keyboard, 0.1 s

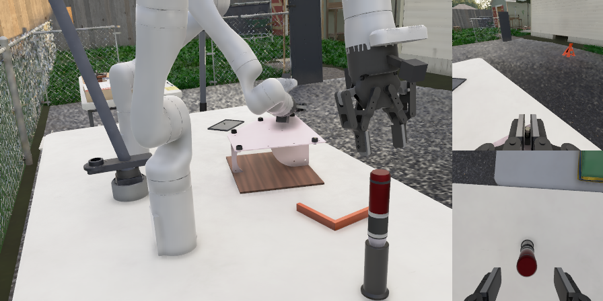R 230 224 675, 9 97 -21, -93 0 -37, 60. L 189 353 1431, 34 34 88, 93 2 -36, 6. Camera 510, -2 32 95, 100 6 0

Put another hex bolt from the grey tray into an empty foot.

L> z6
